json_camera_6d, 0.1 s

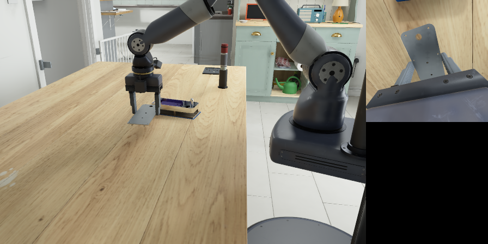R -123 -39 1054, 2 91 42, 98 6 -18, 69. Base. Camera 429, 0 -93 -38
{"arm": {"position": [-0.123, -0.039, 1.054], "rotation": [0.189, -0.418, 0.889, 0.982, 0.063, -0.179], "gripper": 0.069}, "base": [0.000, 0.000, 0.000]}

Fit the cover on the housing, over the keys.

{"arm": {"position": [-0.117, -0.044, 1.057], "rotation": [0.340, -0.395, 0.853, 0.940, 0.117, -0.320], "gripper": 0.059}, "base": [0.000, 0.000, 0.000]}
